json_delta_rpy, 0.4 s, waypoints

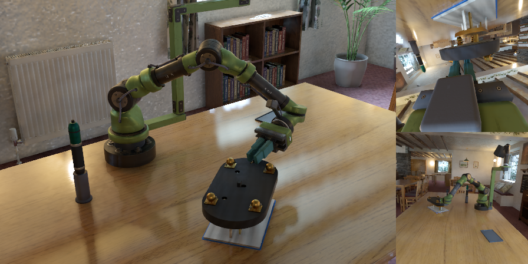R 420 170 118, 21 -93 -29, 97 22 0, 13. Camera 1268 -612 718, -74 52 -42, 58 81 -2

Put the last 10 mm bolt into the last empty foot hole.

{"arm": {"position": {"x": 0.0, "y": 0.0, "z": 2.2}, "rotation": {"roll": 0.1, "pitch": -0.1, "yaw": 0.1}, "grip": 0.00}}
